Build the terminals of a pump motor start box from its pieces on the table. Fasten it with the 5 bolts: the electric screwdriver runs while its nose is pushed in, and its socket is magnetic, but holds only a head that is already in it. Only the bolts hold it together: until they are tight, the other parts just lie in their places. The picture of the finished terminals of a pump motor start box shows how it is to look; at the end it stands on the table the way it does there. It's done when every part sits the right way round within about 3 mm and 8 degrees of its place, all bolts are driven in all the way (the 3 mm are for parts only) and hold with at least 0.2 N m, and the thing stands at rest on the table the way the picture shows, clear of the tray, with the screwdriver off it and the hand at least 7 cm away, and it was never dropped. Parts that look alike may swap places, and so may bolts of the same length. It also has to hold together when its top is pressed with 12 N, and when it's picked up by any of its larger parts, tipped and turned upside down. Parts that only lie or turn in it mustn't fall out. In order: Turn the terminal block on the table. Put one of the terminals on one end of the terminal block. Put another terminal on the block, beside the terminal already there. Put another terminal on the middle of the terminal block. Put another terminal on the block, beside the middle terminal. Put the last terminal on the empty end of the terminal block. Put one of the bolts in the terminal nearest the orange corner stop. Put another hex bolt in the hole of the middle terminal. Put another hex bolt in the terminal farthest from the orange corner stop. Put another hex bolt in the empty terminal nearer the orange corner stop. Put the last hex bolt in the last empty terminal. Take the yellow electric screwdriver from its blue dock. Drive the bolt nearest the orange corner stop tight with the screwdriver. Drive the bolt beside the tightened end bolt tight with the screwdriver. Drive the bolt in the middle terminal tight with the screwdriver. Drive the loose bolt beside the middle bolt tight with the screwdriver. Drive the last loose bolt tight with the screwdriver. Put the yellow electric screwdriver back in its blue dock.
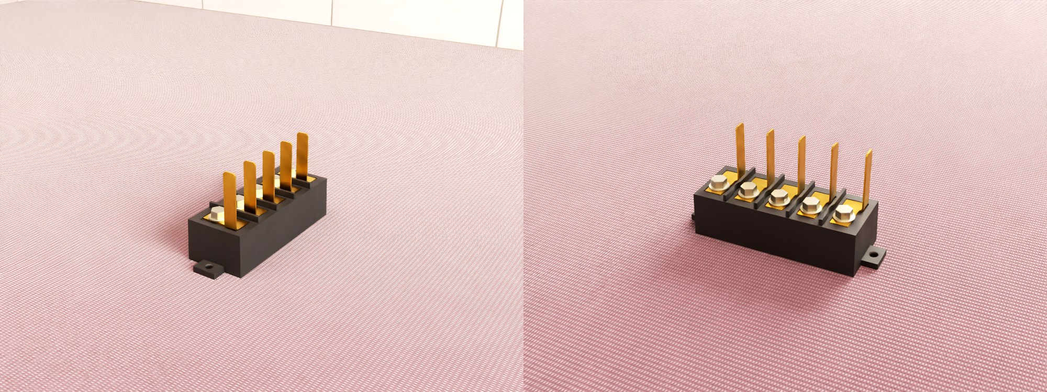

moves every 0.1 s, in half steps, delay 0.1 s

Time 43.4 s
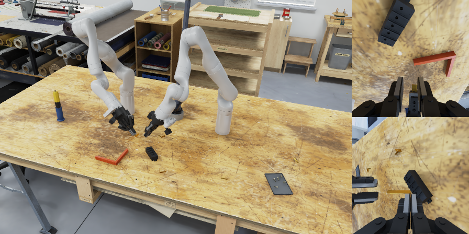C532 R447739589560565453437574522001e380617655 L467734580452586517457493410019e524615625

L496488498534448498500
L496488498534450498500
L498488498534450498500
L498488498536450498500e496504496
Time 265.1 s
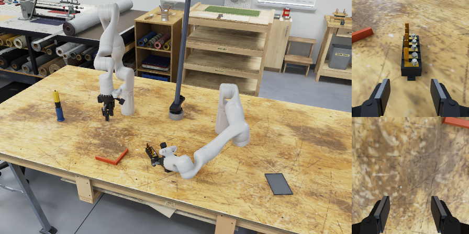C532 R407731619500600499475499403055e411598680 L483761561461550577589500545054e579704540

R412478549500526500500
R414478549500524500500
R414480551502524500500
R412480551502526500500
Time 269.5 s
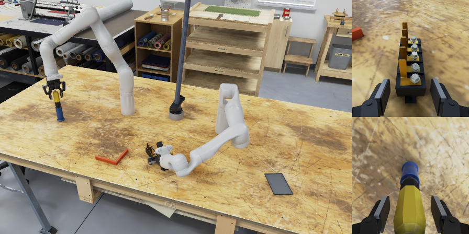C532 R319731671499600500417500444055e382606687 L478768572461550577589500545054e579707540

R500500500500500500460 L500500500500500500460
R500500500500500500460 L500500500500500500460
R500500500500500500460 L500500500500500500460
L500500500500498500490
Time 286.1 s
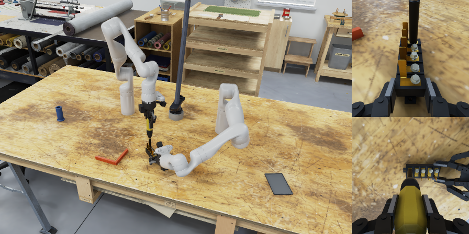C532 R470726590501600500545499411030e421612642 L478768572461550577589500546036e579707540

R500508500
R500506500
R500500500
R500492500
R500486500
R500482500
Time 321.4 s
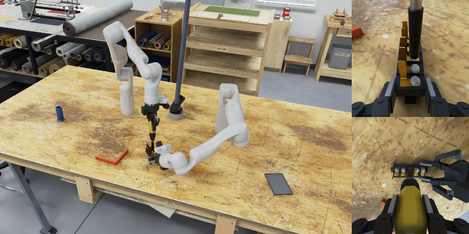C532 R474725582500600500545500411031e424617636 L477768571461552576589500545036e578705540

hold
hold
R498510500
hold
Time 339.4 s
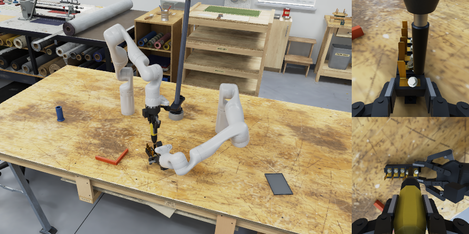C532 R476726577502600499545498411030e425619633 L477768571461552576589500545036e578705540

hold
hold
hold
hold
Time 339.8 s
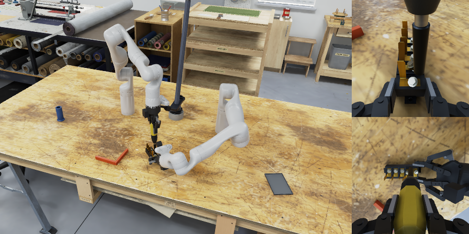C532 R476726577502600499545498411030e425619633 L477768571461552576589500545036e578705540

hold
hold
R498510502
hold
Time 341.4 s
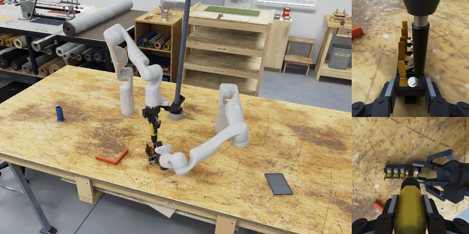C532 R476726577502600499545498411030e425619633 L477768571461552576589500545036e578705540

hold
hold
hold
hold
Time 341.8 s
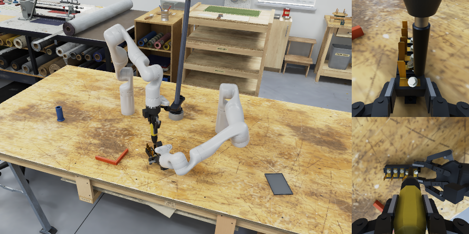C532 R476726577502600499545498411030e425619633 L477768571461552576589500545036e578705540

hold
hold
hold
R498512504
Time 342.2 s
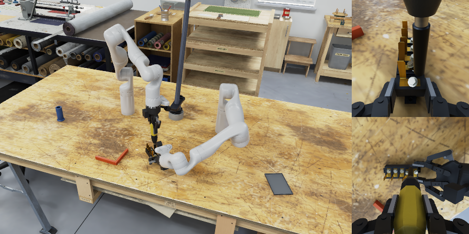C532 R476726577502600499545498411030e425619633 L477768571461552576589500545036e578705540

hold
hold
R498514504
hold
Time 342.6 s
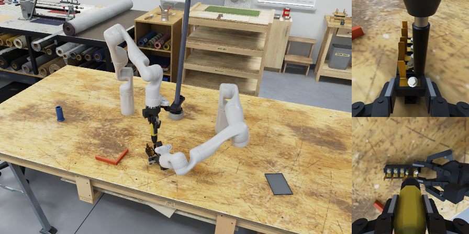C532 R476726577502600499545498411030e425619633 L477768571461552576589500545036e578705540

R498514504
hold
hold
hold
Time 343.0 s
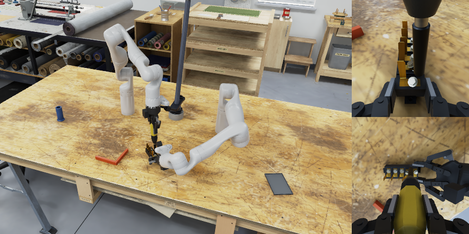C532 R476726577502600498545498411030e425619633 L477768571461552576589500545036e578705540

hold
hold
hold
hold
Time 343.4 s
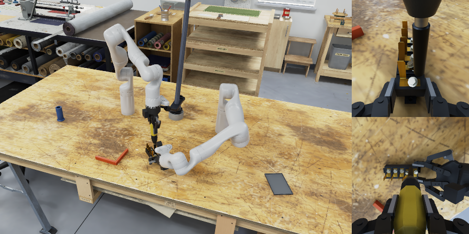C532 R476726577502600498545498411030e425619633 L477768571461552576589500545036e578705540

hold
hold
hold
hold
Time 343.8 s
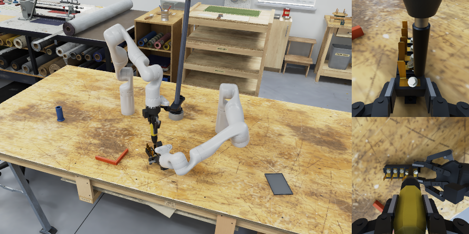C532 R476726577502600498545498411030e425619633 L477768571461552576589500545036e578705540

R498510504
R498506504
R500498502
R500494502
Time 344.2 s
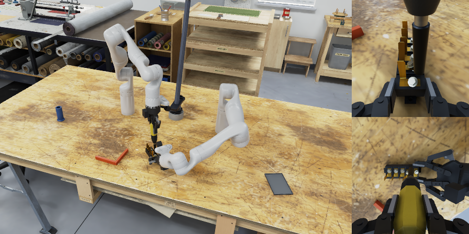C532 R476726577502600499545498411030e425619633 L477768571461552576589500545036e578705540

R500490502
R500482500
R500478498
R500480500
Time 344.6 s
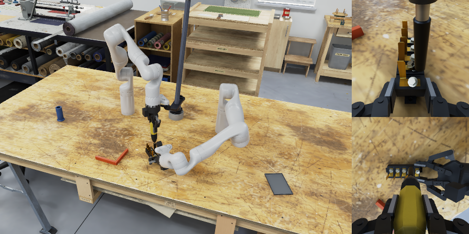C532 R476723578501600500545499411030e425618634 L477768571461552576589500545036e578705540

R498484502
R497486506
R493490511
R492496515
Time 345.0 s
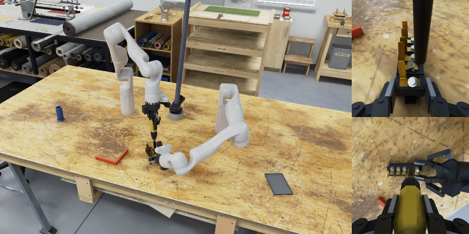C532 R475720578501600500545499411030e425617635 L477768571461552576589500545036e578705540

R490496515
R495498514
R497498508
hold
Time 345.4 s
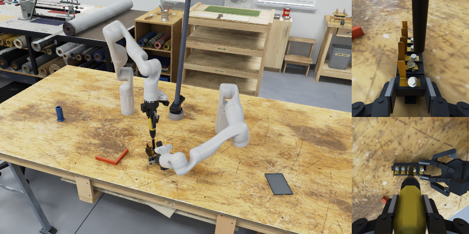C532 R474720582502600500545499411030e423615638 L477768571461552576589500545036e578705540

hold
hold
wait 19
R500498498
R501500494
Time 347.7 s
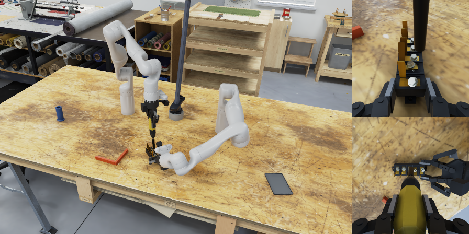C532 R474720581501600500545499411030e423615638 L477768571461552576589500545036e578705540

R501504488
R500508484
R500510484
R501508490
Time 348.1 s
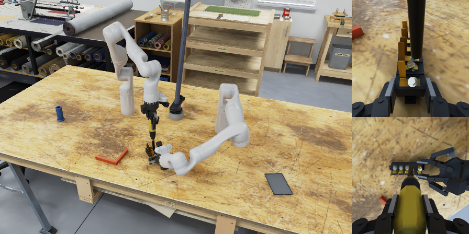C532 R474722578501600500545499411030e424617635 L477768571461552576589500545036e578705540

R503504494
R504502498
R502504500
R502504500
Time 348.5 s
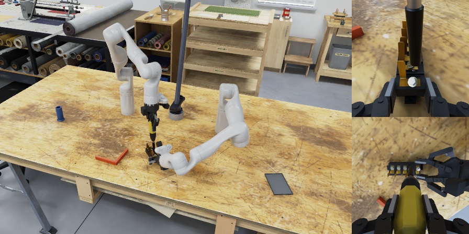C532 R474723578501600500545499411030e424618634 L477768571461552576589500545036e578705540

R502504498
R502504498
R502502500
R504502500
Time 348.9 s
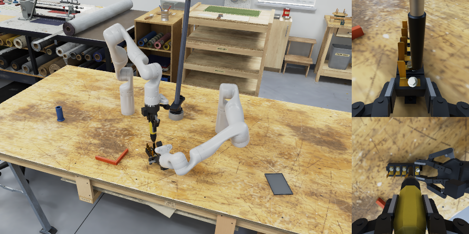C532 R475724578502600500545499411030e425618633 L477768571461552576589500545036e578705540

R506500499
R506500499
R502502500
R500504500
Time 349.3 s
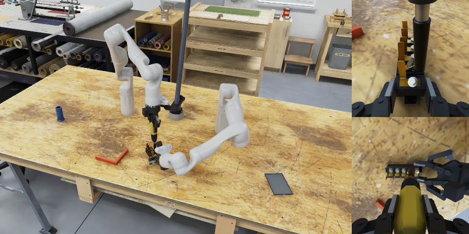C532 R476725577501600500545499411030e425619633 L477768571461552576589500545036e578705540

R500504500
R500504500
R500506500
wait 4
R500506500
R500508500
hold
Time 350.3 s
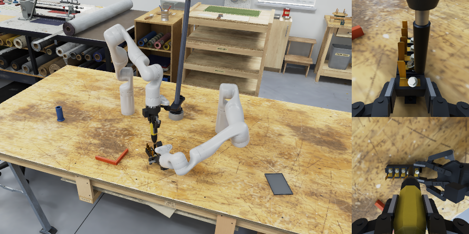C532 R476725577501600500545499411030e425619633 L477768571461552576589500545036e578705540

hold
hold
R500508500
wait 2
R498508502
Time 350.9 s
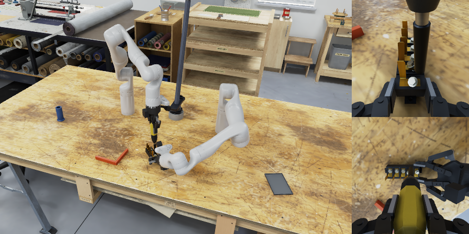C532 R476726577502600500545499411030e425619633 L477768571461552576589500545036e578705540

hold
hold
hold
hold
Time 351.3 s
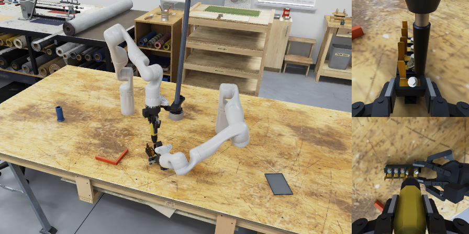C532 R476726577502600499545498411030e425619633 L477768571461552576589500545036e578705540

R498510502
hold
hold
hold
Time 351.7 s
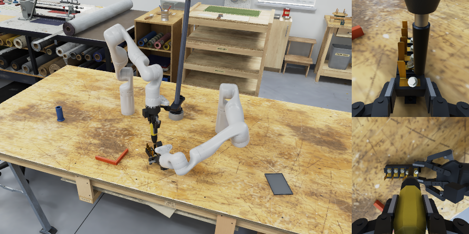C532 R476726577502600499545498411030e425619633 L477768571461552576589500545036e578705540

hold
hold
hold
hold
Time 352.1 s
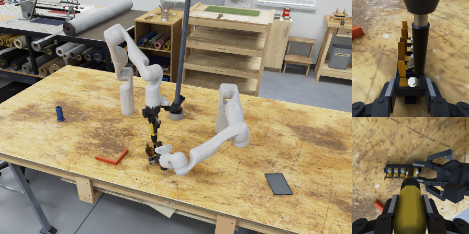C532 R476726577502600499545498411030e425619633 L477768571461552576589500545036e578705540

hold
hold
hold
R500510502
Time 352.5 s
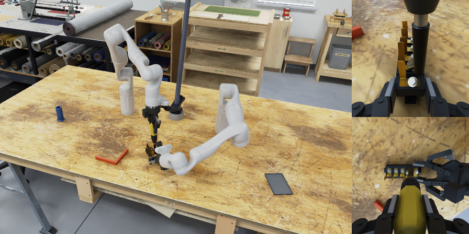C532 R476726577502600499545498411030e425619633 L477768571461552576589500545036e578705540

hold
hold
hold
hold
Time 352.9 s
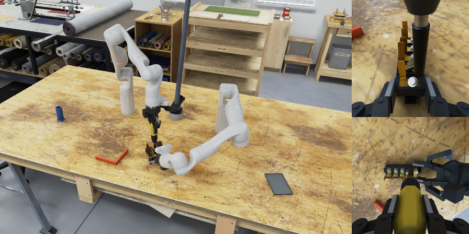C532 R476726577502600499545498411030e425619633 L477768571461552576589500545036e578705540

hold
hold
hold
hold
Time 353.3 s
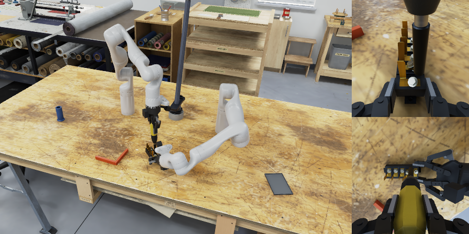C532 R476726577502600499545498411030e425619633 L477768571461552576589500545036e578705540

hold
hold
hold
hold
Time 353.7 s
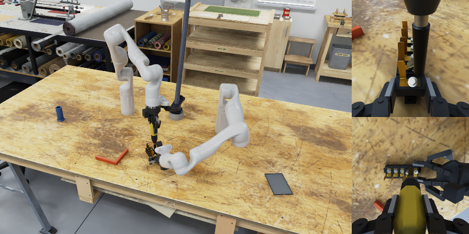C532 R476726577502600499545498411030e425619633 L477768571461552576589500545036e578705540

hold
R500512504
hold
hold
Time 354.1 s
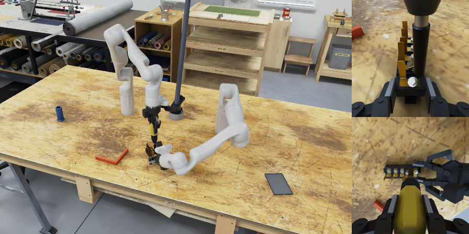C532 R476726577502600499545498411030e425619633 L477768571461552576589500545036e578705540

hold
hold
R498512504
hold
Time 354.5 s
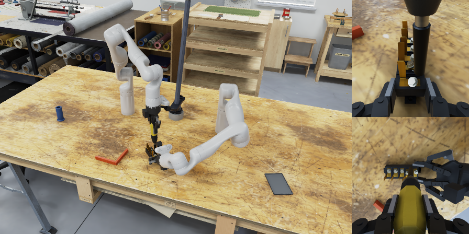C532 R476726577502600499545498411030e425619633 L477768571461552576589500545036e578705540

hold
hold
hold
hold
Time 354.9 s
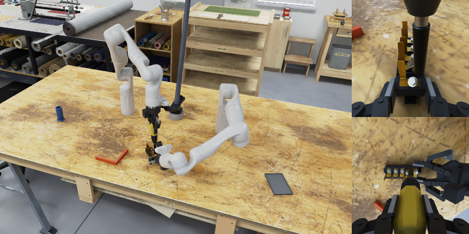C532 R476726577502600499545498411030e425619633 L477768571461552576589500545036e578705540

hold
hold
hold
hold
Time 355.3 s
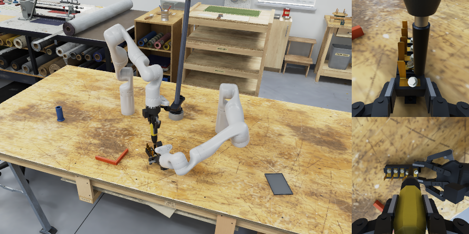C532 R476726577502600499545498411030e425619633 L477768571461552576589500545036e578705540

hold
R500512504
R500514504
hold
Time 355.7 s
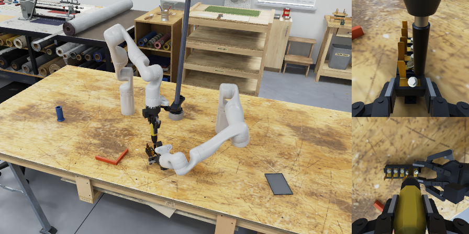C532 R476726577502600499545498411030e425619633 L478768571461552576589500545036e578705540

R498514504
R498514504
hold
hold
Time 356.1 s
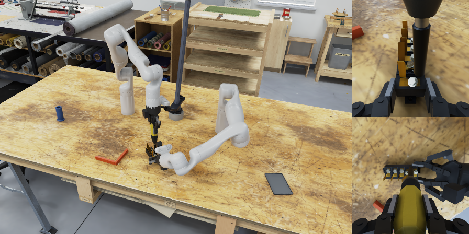C532 R476726577502600498545498411030e425619633 L478768571461552576589500545036e578705540

hold
hold
hold
hold
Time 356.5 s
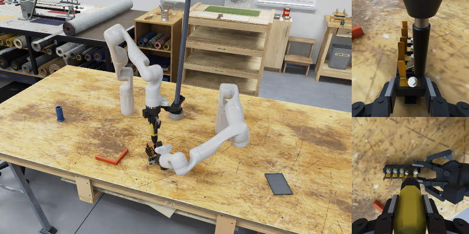C532 R476726577502600498545498411030e425619633 L478768571461552576589500545036e578705540

hold
hold
hold
hold
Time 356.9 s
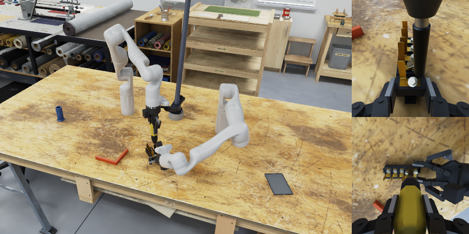C532 R476726577502600498545498411030e425619633 L478768571461552576589500545036e578705540

hold
R498510504
R498504504
R500498504
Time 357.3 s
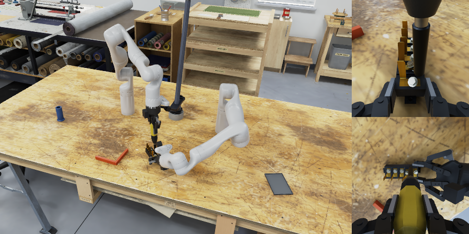C532 R476726577502600499545498411030e425619633 L478768571461552576589500545036e578705540

R500492504
R498488500
R500482498
R500478498
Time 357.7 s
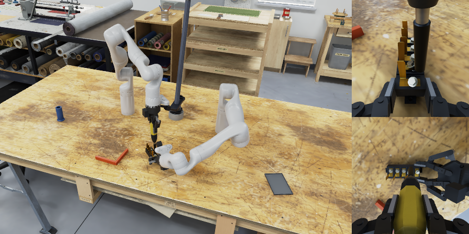C532 R476724577501600500545499411030e425619633 L478768571461552576589500545036e578705540

R502482502
R500484502
R497486508
R493490513
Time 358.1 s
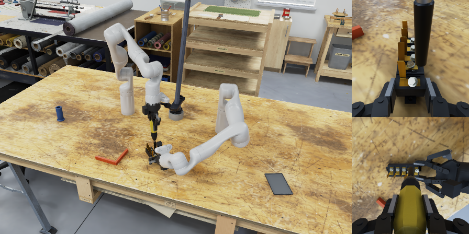C532 R476721578501600500545499411030e425617635 L478768571461552576589500545036e578705540

R490496517
R490498515
R495498512
R497498506
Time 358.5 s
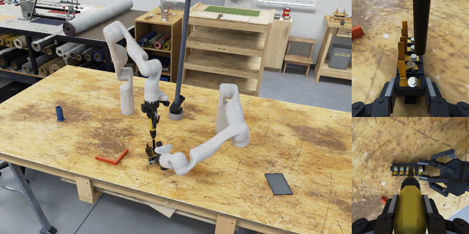C532 R474720581501600500545499411030e424615637 L478768571461552576589500545036e578705540

hold
hold
R500498500
hold
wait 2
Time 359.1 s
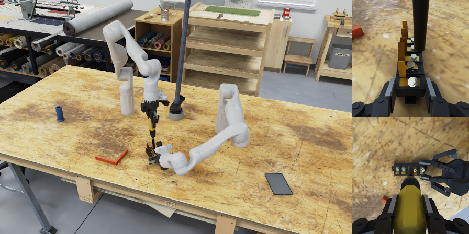C532 R474720581501600500545499411030e423615638 L478768571461552576589500545036e578705540

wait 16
R500498498
R503498494
R507502489
R509504487
R507506487
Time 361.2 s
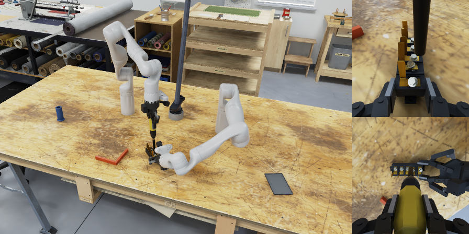C532 R475721579501600500545499411030e424617636 L478768571461552576589500545036e578705540

R505504486
R505504490
R504504496
R502506500
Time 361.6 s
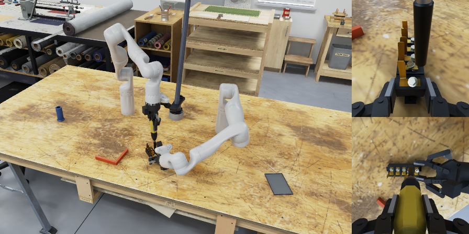C532 R476722577501600500545499411030e425618634 L478768571461552576589500545036e578705540

R498508500
R498508500
R498506500
R500504500
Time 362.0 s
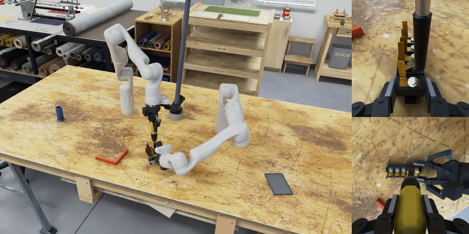C532 R476724577501600500545499411030e425619633 L478768571461552576589500545036e578705540

R500504500
R500506500
R500506502
R500504502
